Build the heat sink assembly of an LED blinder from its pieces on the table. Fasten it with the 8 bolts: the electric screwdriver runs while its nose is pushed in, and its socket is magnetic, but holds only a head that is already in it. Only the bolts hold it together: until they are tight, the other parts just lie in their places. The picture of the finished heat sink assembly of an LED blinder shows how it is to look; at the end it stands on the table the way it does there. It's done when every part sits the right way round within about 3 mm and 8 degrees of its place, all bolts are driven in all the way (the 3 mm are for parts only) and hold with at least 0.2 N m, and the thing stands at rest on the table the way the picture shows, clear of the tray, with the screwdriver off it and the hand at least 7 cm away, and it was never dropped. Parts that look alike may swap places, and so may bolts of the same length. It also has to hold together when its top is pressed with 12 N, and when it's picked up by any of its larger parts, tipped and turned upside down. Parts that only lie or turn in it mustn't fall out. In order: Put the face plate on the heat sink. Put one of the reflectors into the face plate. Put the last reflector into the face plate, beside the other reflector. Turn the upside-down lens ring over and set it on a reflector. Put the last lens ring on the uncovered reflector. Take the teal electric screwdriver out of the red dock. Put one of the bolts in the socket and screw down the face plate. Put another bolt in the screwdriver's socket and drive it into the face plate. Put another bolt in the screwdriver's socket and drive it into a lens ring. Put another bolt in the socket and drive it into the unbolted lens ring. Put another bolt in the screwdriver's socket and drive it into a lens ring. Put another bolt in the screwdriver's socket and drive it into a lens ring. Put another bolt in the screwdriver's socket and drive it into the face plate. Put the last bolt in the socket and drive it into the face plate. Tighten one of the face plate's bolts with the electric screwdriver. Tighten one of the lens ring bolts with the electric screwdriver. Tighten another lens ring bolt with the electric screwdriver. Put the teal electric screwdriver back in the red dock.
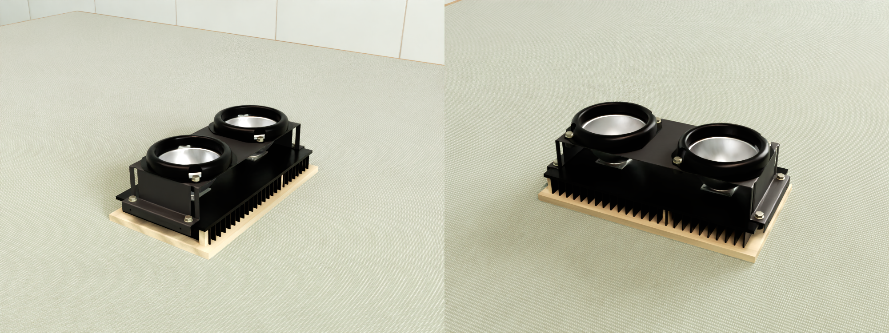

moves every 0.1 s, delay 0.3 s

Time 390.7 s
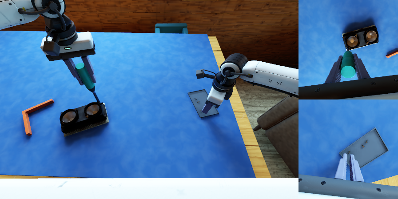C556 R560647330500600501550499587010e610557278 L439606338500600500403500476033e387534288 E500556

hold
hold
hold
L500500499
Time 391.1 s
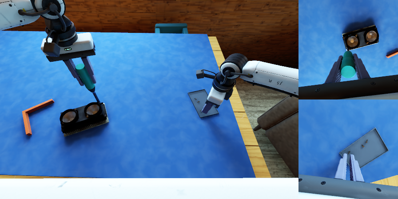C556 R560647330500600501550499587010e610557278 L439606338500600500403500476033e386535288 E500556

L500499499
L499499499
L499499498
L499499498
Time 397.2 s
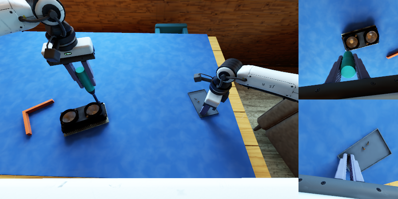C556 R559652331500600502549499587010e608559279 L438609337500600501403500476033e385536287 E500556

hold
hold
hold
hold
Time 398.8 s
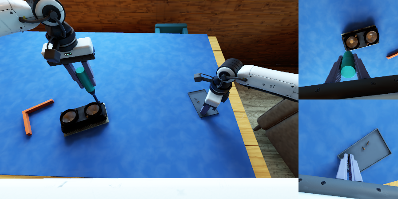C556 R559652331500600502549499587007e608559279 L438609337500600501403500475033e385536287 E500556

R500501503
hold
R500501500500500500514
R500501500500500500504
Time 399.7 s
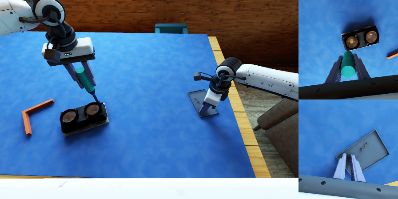C556 R559652332500600502549498587021e607559280 L438609337500600501403500476033e385536287 E500556

hold
R499500501500500500496
hold
hold
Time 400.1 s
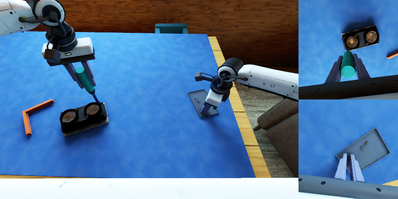C556 R560652332500600502549498587017e608559279 L438609337500600501403500476033e385536287 E500556

hold
hold
hold
hold
hold
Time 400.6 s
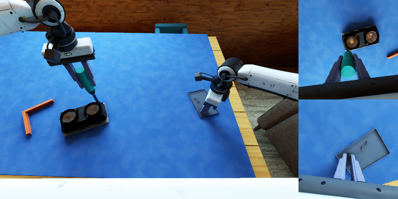C556 R560652332500600502550498587013e608559279 L438609337500600501403500476033e385536287 E500556

hold
R500501500500500500488
hold
hold
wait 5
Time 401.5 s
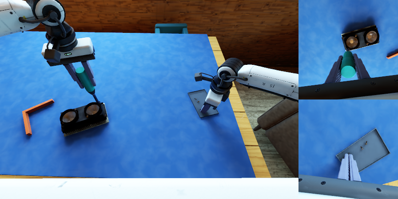C556 R560652332500600502549498587001e608559279 L438609337500600501403500476033e385536287 E500556

hold
hold
hold
hold
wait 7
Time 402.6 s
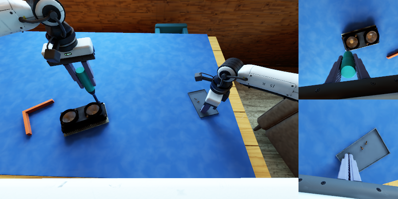C556 R560652332500600502550498587002e608559279 L438609337500600501403500476033e385536287 E500556

hold
hold
hold
hold
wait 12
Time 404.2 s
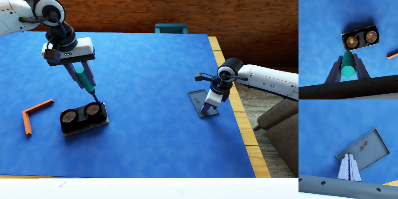C556 R560652332500600502550498587002e608559279 L438609337500600501403500476033e385536287 E500556

hold
hold
hold
hold
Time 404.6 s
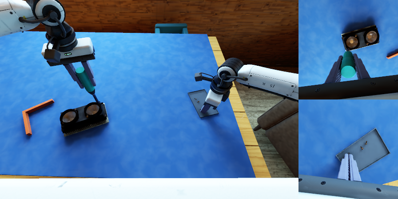C556 R560652332500600502550498587002e608559279 L438609337500600501403500476033e385536287 E500556

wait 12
R500500500
R500495500 L500503500
R500488501 L501499501
R498478501 L503499502499500502500
R494470500500500502500 L505500502499500504500
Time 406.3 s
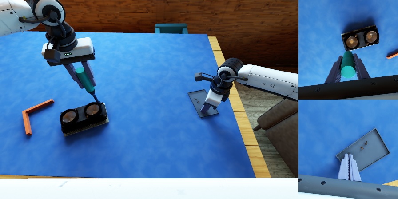C556 R560652332500600502549498587002e608559279 L438609337500600501403500476033e385536287 E500556

R480474498503499509500 L508501503498500507500
R464483496506498517500 L511502504497500510500
R452492493508497522500 L514503504497500513500
R445496494510496525500 L515504504497501515500
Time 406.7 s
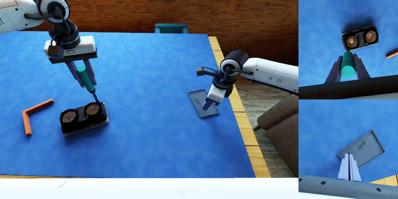C556 R559643332499600502549498587002e610556279 L439608338497600499403496476033e388535289 E500556

R442497494511497527500 L515505504496501515500
R442496494511497527500e505514484 L515506504496500515500
R442494494511497527500 L514506504497500514500
R442493494512497527500 L512506503497500513500
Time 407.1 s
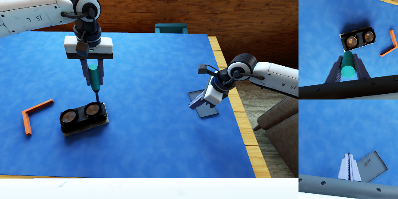C556 R539638330469594514545502589002e615558272 L445608339478597494406477477033e404534298 E500556

R443493493513497527500 L509505503498500510500
R444493493513497527500 L506503502498500507500
R448493493512498525500 L503500501e514496501
R455493493511500522500e473552472 L501497500
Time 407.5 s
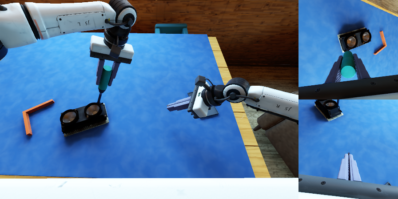C556 R514636327435571526540504592002e615566266 L451610341457590488413456479033e424536304 E500556

R467494494509500516500 L501495500
R479496496506501511500 L501495500
R489500498503501506500 L502495501
R496500499 L502489504
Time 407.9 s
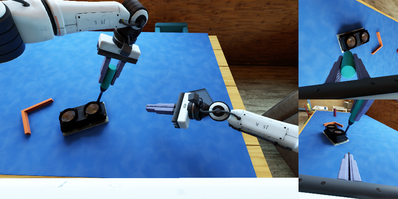C556 R491631324413538533536501593002e607584258 L453609341452587486416450479033e431534305 E500556

L499486503501500498500
L495486501502500494500
R500500500 L489480500503500489500
L485472500505498484500
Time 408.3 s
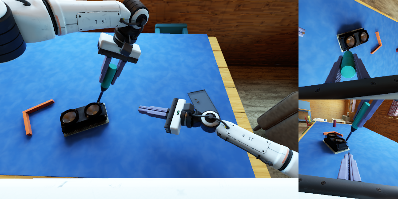C556 R486632323410527536537499593002e600594251 L453608342452587487416450479033e432533305 E500556

L487470499507491483500
L493475497508482485500
L502484494509470492500
L511492492509459497500
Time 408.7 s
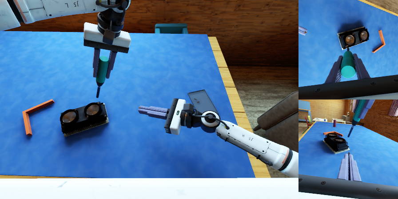C556 R486632323410527536537499593002e600594251 L449600342467594492409466476033e416527302 E500556

L517497492508453499500
L518498492508450500500
L518499491507450500500
L518499491507450500500
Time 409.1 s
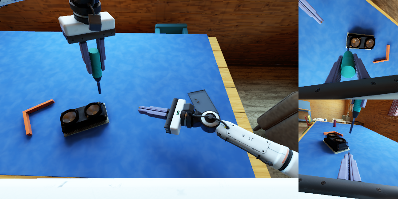C556 R486632323410527536537499593002e600594252 L451593340484599496425485436033e404524298 E500556

L518500491507449500500
L518499492507449500500
L518498492506449499500
L518498491506449499500
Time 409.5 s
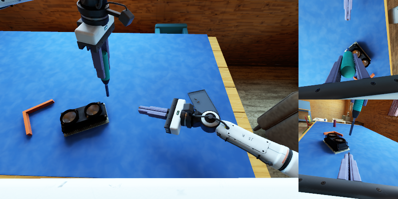C556 R486632323410527536537499593002e600594252 L460593336486599495490494401033e406524298 E500556

L518499491505449499500e506494501
L518499492505449499500
L518499492504449499500
L518500491504449499500
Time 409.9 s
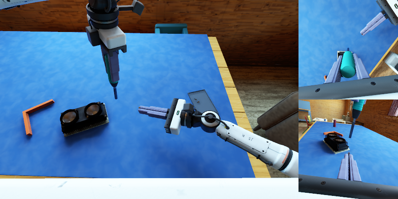C556 R486632323410527536537499593002e600594252 L469593333490599496563503422033e409523299 E500556

L517500491504448499500
L517499491503448499500
L518499492502449498500
L519499492502449498500
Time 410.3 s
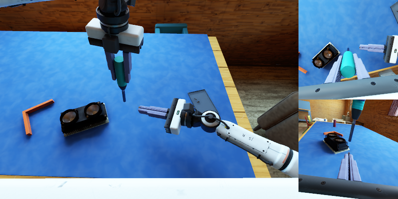C556 R486631323410527536537499593002e600594252 L477593331494600497599506488033e412521300 E500556

L518499492502452498500e509491501
L515499493501456499500
L511498495500466499500
L508499497500477499500
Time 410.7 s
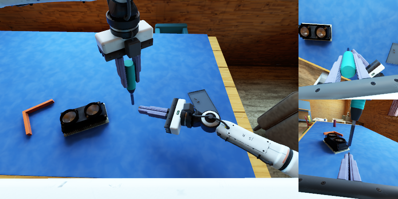C556 R486631323410527536537499593002e600594252 L484593329498600498578503562033e415519300 E500556

L504499498500488499500
L501499499500496500500
hold
hold
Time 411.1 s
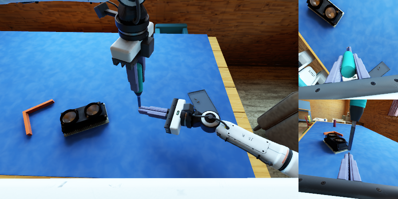C556 R486632323410527536537499593002e600594251 L488593327500600498537501593033e418517301 E500556

hold
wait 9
L499501501
L497504502
L497505502
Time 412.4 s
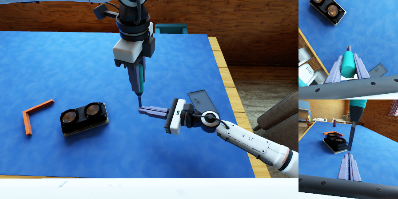C556 R486632323410527536537499593002e600594252 L488593327500600498534501594033e418517301 E500556

L498505501
R500499500 L499503501
L500502500
L501501500
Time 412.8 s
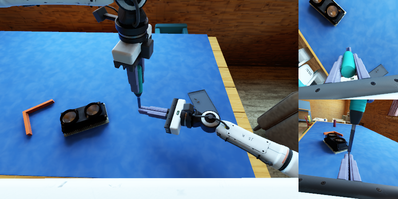C556 R486632323410527536537499593002e600594251 L487595327500600498534501594033e418517301 E500556

L501501500
L501500499500511499500
L501500499500528499500
L501500499500537499500
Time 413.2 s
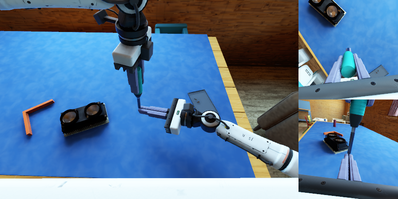C556 R486632323411527536537499593002e600594252 L487597328500600499534501594033e418518301 E500556

L501500499500539499500
L501500500500539499500
L501500500500539499500
L501500499500539499500
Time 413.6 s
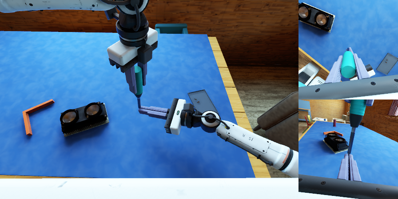C556 R486632323411527536537499593002e601593252 L488597327500600499569501572033e418520301 E500556

L501500499500539499500
L501500499500539499500
L501500500500539499500
L501500500499539499500
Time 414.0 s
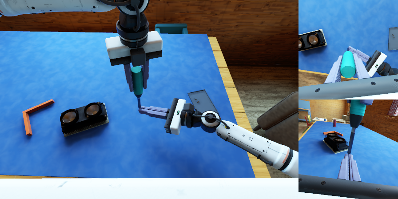C556 R486632323411527536537499593002e601593252 L490597326499600499599502513033e417522302 E500556

L501500499499539499500e498502500
L500500499500540499500
L500500499500539499500
L500500500499527499500
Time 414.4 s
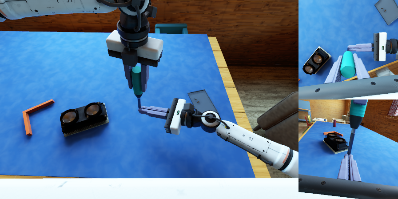C556 R486632323411527536537499593002e601593252 L490597325498600498593501462033e418523302 E500556

L501500500499511499500
hold
hold
hold
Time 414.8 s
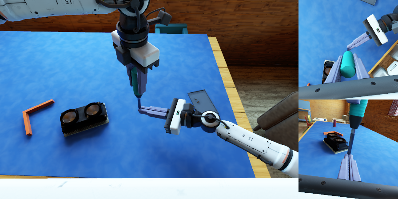C556 R486632323411527536537499593001e600593252 L490597324498600499565501424033e417524302 E500556

hold
hold
hold
hold
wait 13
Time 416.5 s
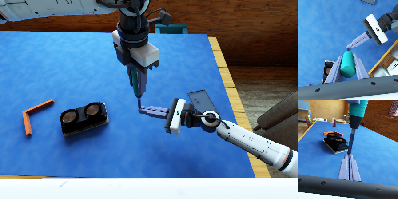C556 R486632323410527535537499593001e600594252 L490597324498600499565501424033e417524302 E500556

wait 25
R499500500501500500514
R499500500501500500509
hold
hold
hold
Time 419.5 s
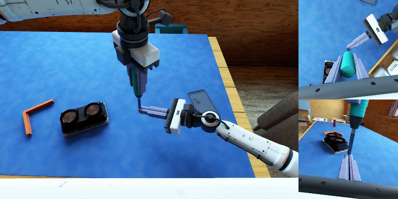C556 R486632323411527536537499593001e600594252 L490597324498600499565501424033e417524302 E500556

R501501500
R501501500499500500497 L499499500
hold
R501500500500500500495
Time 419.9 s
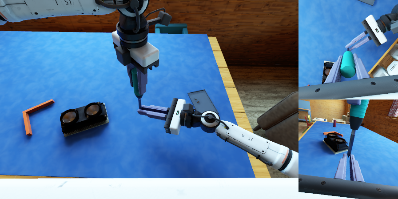C556 R485631323410527536537498593011e600594252 L490597324499600499565500424033e417525302 E500556

R501500500
R500500500500500500515
hold
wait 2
R501500499501500500488
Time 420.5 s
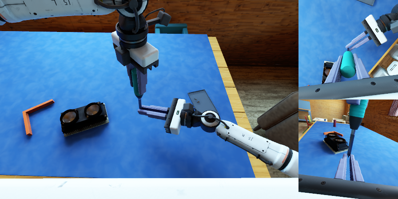C556 R486632323410527536537499593010e600594252 L490598324499600499565499424033e416525302 E500556

hold
hold
hold
hold
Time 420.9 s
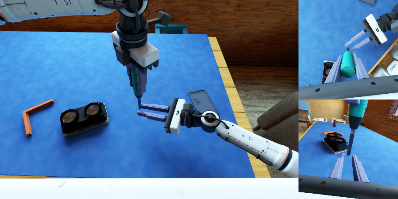C556 R486632323411527536537499593025e600594251 L490598324499600499565500424033e417525302 E500556

hold
hold
hold
L500498500
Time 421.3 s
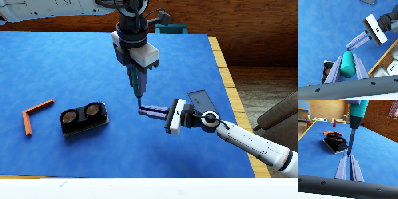C556 R486632323410527536537499593011e600594251 L490598324499600499565500424033e417525302 E500556

R504498498 L500494500
R510496496 L500489500
R513496495 L500486499
R512496495499500500500 L499487499
R511499499498500498500 L494492498500499500500
R513502504496500495500 L486497497500497500500
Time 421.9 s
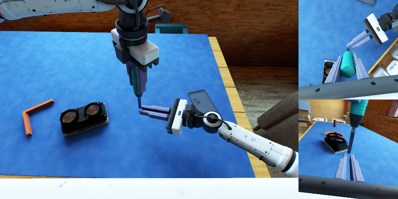C556 R488631322411527536537499593011e602593250 L490595324499600498565500424033e417524302 E500556

R521506509492501489500 L474500496500495500500
R531509513489502484500 L462500494500493500500
R539511517487503480500 L454501493500490500500
R544513519485504477500 L450501492499489500500e457499477
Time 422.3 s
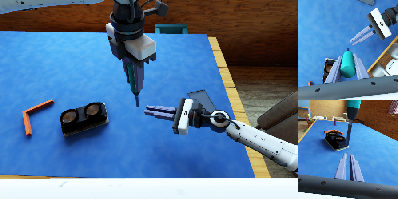C556 R493630322412531535537500593011e607589251 L487592323499600499567500426033e414522301 E500556

R548513521484505476500 L448501491499489500500
R550513521484506475500 L448501490500489500500
R549512520485507475500 L448501490500489501500
R549511519486507475500 L448501491499489501500
